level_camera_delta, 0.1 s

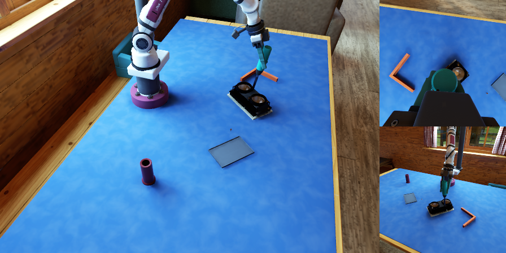R 309 620 992, 37 92 -11, -28 0 -96, 33. Camera 814, 0 71 71, 100 0 0

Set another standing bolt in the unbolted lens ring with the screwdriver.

R508502498502500507467
